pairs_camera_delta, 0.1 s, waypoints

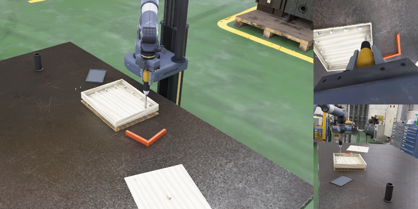R -46 -111 1792, -6 84 53, 76 39 -53, 36. Base. Camera 1062, 5 -84 -54

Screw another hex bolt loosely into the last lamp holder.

position x=+0 y=+0 z=+0 rotation rx=-0.2 ry=+0.2 rz=+0.1 grip=-36 | base forward=+0 left=+0 turn_left=+0.0
